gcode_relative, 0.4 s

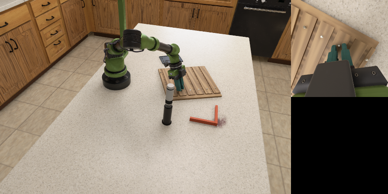R 383 15 34, 32 -17 -93, -48 -88 -1, 14. Camera 465 -930 772, -22 72 -66, 95 30 1

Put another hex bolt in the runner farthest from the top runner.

G91 G1 X-4.4 Y27.9 Z23.0 A4.0 B4.7 C-0.5 S14.2
